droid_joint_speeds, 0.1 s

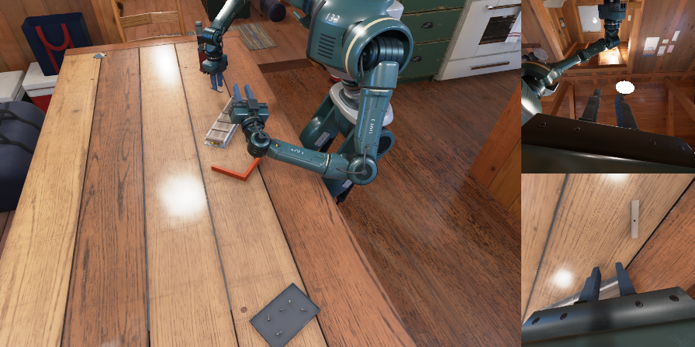R joints 97 62 -123 104 -93 63 89, 423 -327 76, 0 1 -100, -72 -69 0, 27. L joints 11 27 -20 105 -44 61 80, 395 49 266, 2 -94 34, 96 10 25, 26. Torso joints 395. Base. Camera 584 992 822, -18 -70 -69, -97 26 0

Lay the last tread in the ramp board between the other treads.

[-0.03, 0.40, 0.03, -0.27, 0.05, 0.03, -0.36, 0.75, 0.00, 0.00, 0.00, 0.00, 0.00, 0.00, 0.00, 0.76, 0.000, 0.000, 0.000, 0.00]
